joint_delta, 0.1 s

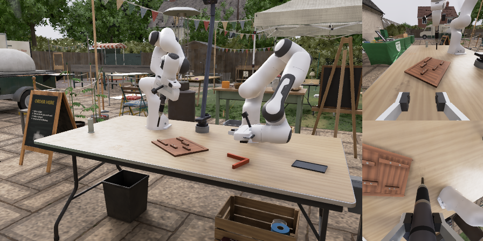R joints 5 -21 38 144 3 71 54, 340 -124 273, -11 -32 -94, -27 -90 34, 29. L joints -81 40 50 138 44 74 30, 449 351 147, 1 -100 -4, -100 -1 0, 40. Camera 1811 738 511, -87 -44 -21, -45 89 0

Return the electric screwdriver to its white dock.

R503423434544504511409471 L500499500500500499500500
